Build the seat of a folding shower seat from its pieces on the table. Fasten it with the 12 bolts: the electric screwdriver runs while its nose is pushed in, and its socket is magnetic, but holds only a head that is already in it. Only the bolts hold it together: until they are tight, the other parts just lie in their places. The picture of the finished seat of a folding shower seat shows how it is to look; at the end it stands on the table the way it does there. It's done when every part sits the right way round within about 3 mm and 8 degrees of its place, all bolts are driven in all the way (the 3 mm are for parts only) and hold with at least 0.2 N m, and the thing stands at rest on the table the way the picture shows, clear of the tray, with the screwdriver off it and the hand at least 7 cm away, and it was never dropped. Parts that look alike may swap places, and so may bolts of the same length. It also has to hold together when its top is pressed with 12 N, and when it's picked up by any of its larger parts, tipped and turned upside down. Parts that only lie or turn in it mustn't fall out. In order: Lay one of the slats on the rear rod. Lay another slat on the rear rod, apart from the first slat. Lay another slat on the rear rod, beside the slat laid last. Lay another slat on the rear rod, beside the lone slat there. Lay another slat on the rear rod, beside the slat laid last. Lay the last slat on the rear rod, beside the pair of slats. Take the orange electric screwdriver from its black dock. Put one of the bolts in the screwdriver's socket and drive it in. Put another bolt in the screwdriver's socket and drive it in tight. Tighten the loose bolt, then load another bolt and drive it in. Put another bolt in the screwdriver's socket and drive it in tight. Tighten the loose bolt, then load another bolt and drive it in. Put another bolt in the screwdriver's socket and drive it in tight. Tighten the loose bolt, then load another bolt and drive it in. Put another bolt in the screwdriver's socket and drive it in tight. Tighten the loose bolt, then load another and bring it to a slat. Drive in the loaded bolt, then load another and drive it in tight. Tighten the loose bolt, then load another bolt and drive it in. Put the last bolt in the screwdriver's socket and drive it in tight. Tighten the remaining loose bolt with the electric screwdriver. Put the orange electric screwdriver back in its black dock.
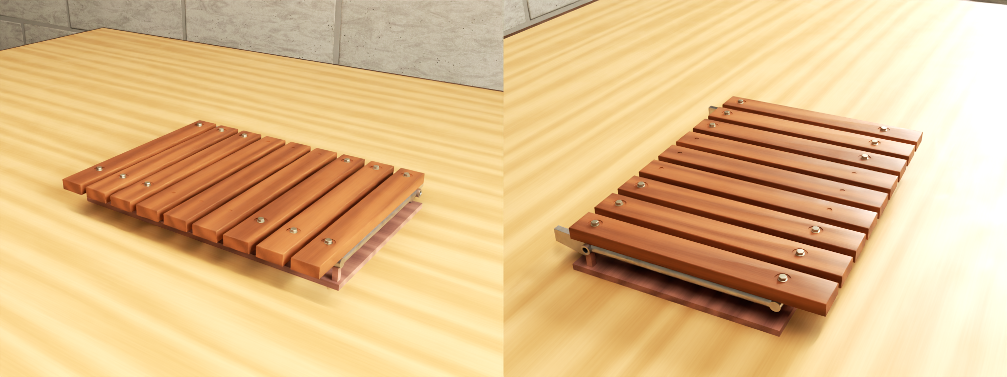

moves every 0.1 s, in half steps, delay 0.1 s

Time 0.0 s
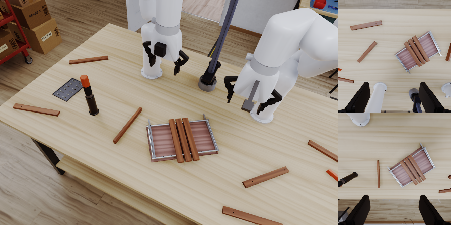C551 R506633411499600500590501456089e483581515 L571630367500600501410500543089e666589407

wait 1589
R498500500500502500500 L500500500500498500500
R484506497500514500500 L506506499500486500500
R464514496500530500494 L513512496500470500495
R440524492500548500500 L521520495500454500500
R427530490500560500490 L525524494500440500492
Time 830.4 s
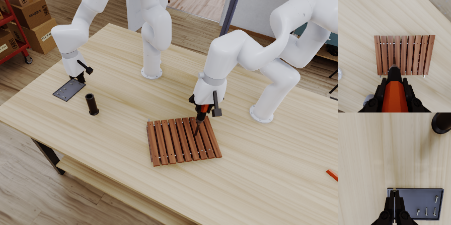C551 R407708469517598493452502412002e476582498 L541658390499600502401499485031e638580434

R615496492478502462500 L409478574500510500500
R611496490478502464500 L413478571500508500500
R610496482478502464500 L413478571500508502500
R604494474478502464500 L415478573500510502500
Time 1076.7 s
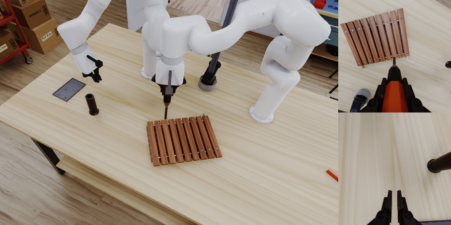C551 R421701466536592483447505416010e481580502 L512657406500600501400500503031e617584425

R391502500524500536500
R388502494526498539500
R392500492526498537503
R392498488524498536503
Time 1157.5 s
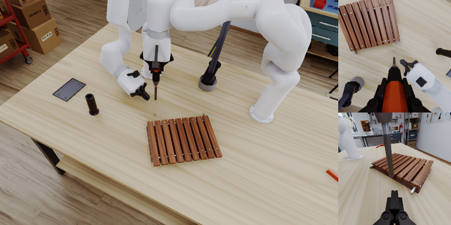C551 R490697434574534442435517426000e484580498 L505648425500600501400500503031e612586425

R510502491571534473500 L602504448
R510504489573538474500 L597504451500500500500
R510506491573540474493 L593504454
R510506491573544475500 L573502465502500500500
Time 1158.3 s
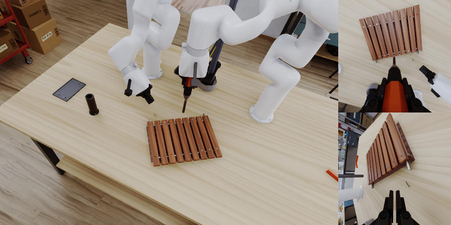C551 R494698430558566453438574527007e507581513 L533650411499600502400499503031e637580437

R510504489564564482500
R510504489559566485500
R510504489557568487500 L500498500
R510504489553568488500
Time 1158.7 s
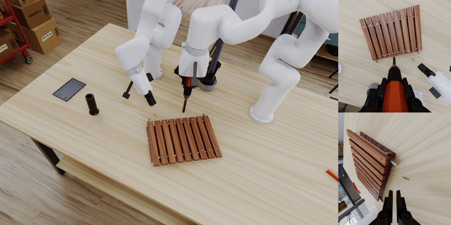C551 R497699427546580460471555578007e513583518 L532650412499600502400499503031e636580437

R510504489552572490500
R510504489550576494500
R510504491545578495500
R510504489541580497500
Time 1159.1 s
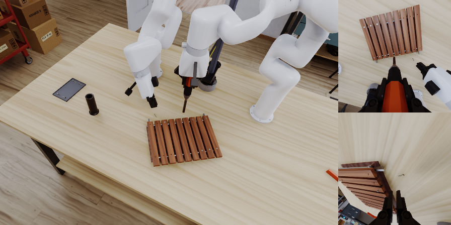C551 R499700425531590470522523595007e516585519 L533650412499600502400499503031e636580437

R510506491539580498500
R512504490536580502500
R510506491536580504500e540514480
R508514491526564504500
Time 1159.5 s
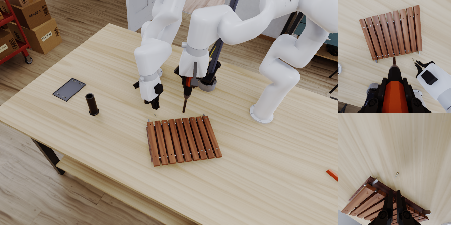C551 R500701423518596480566503575007e520586517 L533650412499600502400499503031e636580437

R505526495518546503500
R502538498510524502500
R503538496
R502526500500502500500
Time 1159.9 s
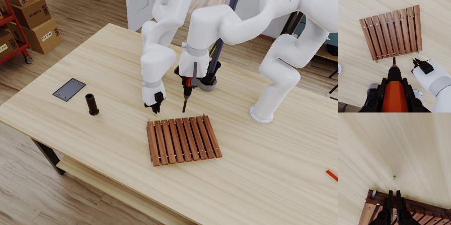C551 R501708422512599488585497553007e520585507 L533650412499600502400499503031e636580437

hold
hold
hold
hold
hold
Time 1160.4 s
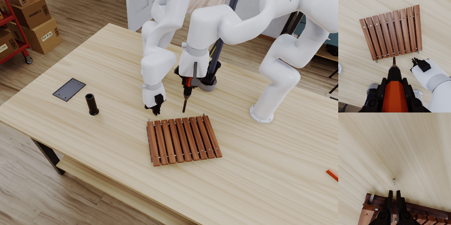C551 R501709422512599487585497553007e519584506 L533650412499600502400499503031e636580437

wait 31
R500510500500498500500
R498526502500496500500
R500530502
R500522502500498500500
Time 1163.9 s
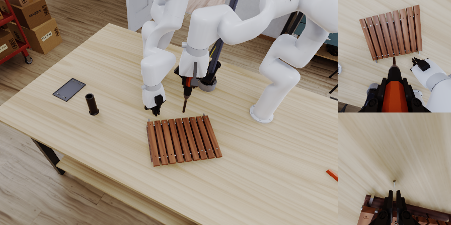C551 R501713422512599488584496554007e513583500 L533650412499600502400499503031e636580437

R502512500
R500508500
R500508500
R498508500
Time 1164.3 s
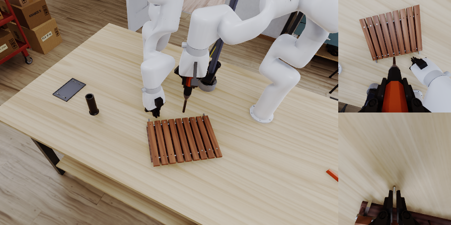C551 R501715422512599488584497555007e509582497 L533650412499600502400499503031e636580437

hold
R500502500
hold
hold
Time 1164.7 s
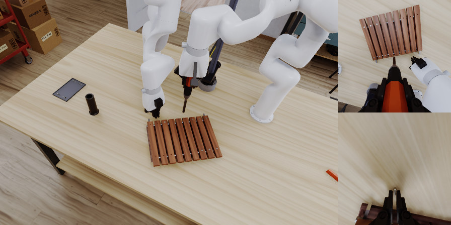C551 R501716422512599488584497555007e508582496 L533650412499600502400499503031e636580437

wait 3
R500500498
R502502498
hold
hold
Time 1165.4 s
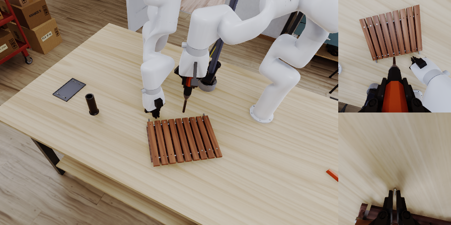C551 R501716422512599488584497555007e507582496 L533650412499600502400499503031e636580437

R500502500
R500504500
hold
R500500500
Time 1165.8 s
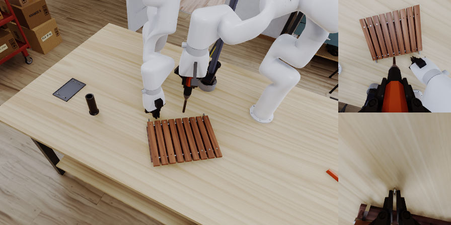C551 R501717422512599488584497554006e506582495 L533650412499600502400499503031e636580437

hold
R500500500
hold
hold
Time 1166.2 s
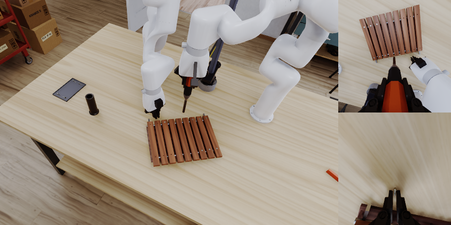C551 R501717422512599488584497555007e506582495 L533650412499600502400499503031e636580437

hold
hold
hold
R500500502500500500493
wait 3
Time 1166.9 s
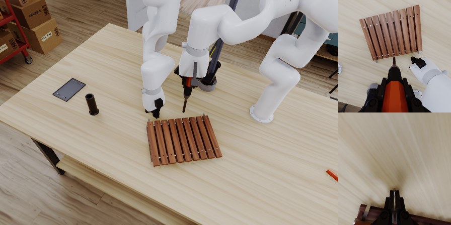C551 R501717422512599488584497555002e506582495 L533650412499600502400499503031e636580437

R500500498
hold
hold
hold
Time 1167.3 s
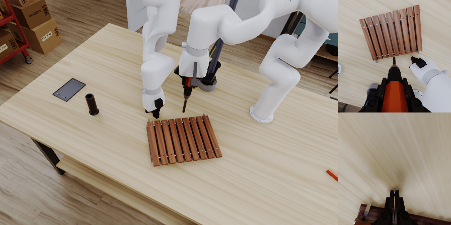C551 R501717422512599488584497555001e506582495 L533650412499600502400499503031e636580437

hold
hold
hold
hold
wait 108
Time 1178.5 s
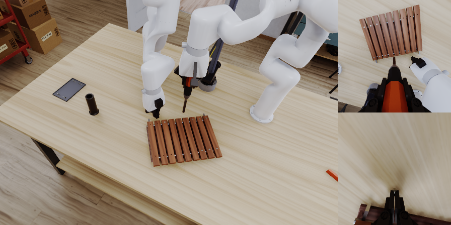C551 R501717422512599488584497555001e506582495 L533650412499600502400499503031e636580437

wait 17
R500498502
R498482502
R496460501
R489444504
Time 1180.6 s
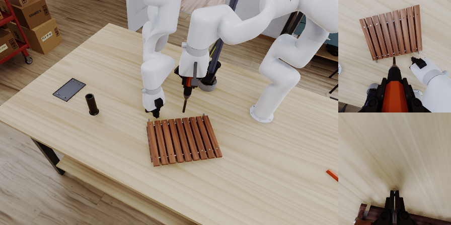C551 R501714422512599488584497555001e513583501 L533650412499600502400499503031e636580437

R478440509498494498500
R468456509492476497500
R465472504483454493500
R465490500477436492500
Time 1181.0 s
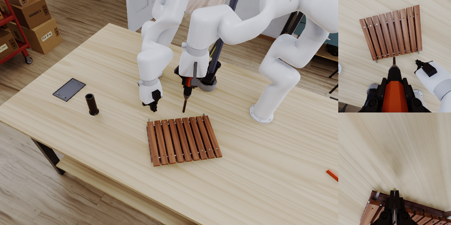C551 R496704423514598485577499564001e520585512 L533650412499600502400499503031e636580437

R466498494471426493500 L496498501
R469500491466422494500 L478496511
R471500491462424496500 L455494525
R469500491458424497500 L431488539
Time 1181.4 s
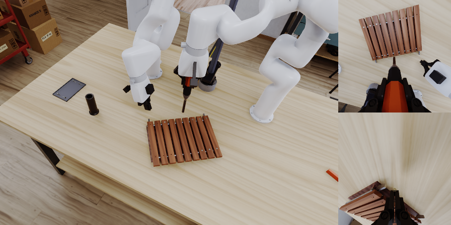C551 R490703422530592476535513593001e508581507 L530650413499600502400499503031e633580435

R469500491456426499500 L414484545
R467498491455430501500 L402484551
R467498491451430504500 L395484558
R471500493448434506500 L398486556
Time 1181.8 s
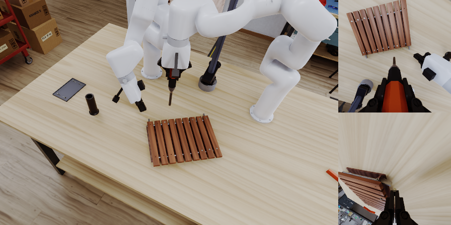C551 R483703420546583467485544589001e497580501 L511648423500600502400500503031e615585426

R472500495444436507500 L400484553
R479500505440436508500 L415488547
R488498512440440508500 L440494535
R496498524438442510500 L465506517
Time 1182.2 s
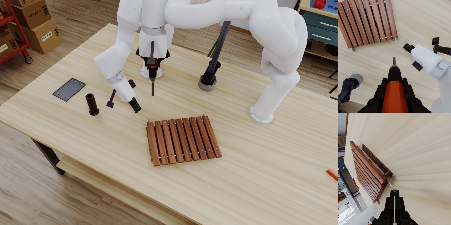C551 R478703421559570460449571549001e488580496 L492646433500600502400500503031e597595424

R501498529433446511500 L487520506
R507498532431450513500 L496516499
R505498531431454515500
R505498533428456517500
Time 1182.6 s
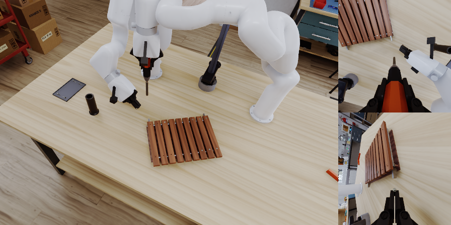C551 R478702426569557455435576497001e483581495 L489649434499600502400499503031e595596424

R506500535428458517500
R504498535426462518500
R505498533424466518500e438518498
R505498531424470518500
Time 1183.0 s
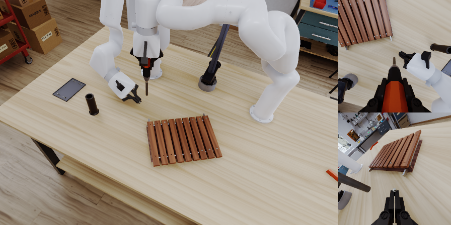C551 R479702434578539450437545437001e470584493 L489649434499600502400499503031e595596424

R507498530428474517500
R512500516445482513500
R520500499466488509500
R530502489483492503500
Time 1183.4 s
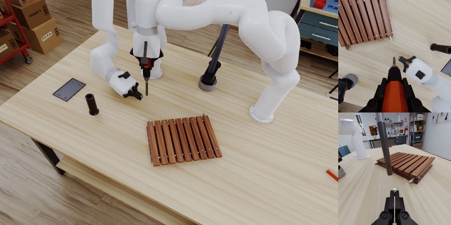C551 R481702439583524449446505416001e461588493 L489648434499600502400499503031e595596424

R529502484
R520502487500500500500
hold
hold
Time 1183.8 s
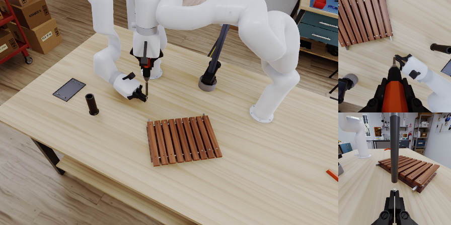C551 R486703436583523450448501414001e461588491 L489648434499600502400499503031e595596424

hold
hold
hold
hold
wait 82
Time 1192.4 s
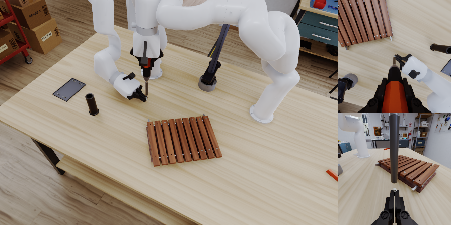C551 R486703436583523450448501415001e461588491 L489648434499600502400499503031e595596424

hold
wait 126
L500502500
L500506500
L500508500
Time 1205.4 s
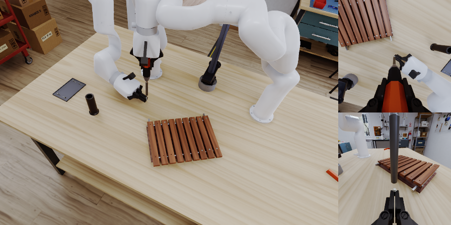C551 R486703436583523450448501415001e461588491 L489649434499600502400499503031e595596424

L500506500
L500506500
L498508500
L498508500
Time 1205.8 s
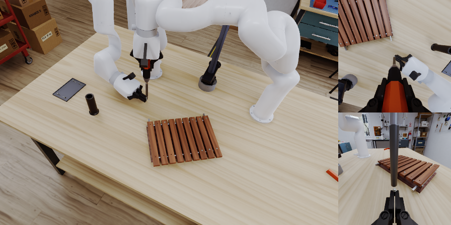C551 R486703436583523450448501415001e461588491 L489651434499600502400499503031e595596424

L500508500
L500506500
L500504500
hold
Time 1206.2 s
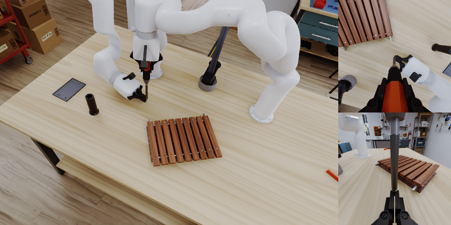C551 R486703436583523450448501415001e461588491 L489653434499600502400499503031e596596424

L500500500
R500498500
hold
hold
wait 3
